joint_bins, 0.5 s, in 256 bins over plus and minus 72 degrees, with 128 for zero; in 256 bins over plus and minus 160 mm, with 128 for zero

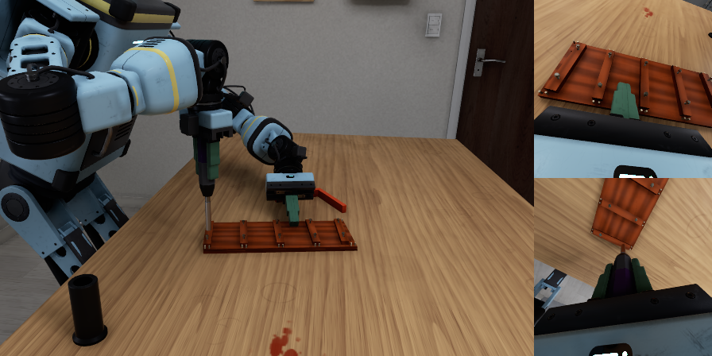R joints 85 63 -60 133 82 -101 18, 367 -269 163, 0 0 -100, 75 -67 0, 30. L joints 73 5 -71 67 -96 32 -45, 532 -165 23, 17 -85 -50, -98 -19 -1, 0. Torso joints 420. Base. Camera 581 -1079 431, -11 94 -32, 99 12 1

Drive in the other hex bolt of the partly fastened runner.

125 129 127 128 125 130 127 0 128 128 128 128 128 128 128 0 128 128 128 128
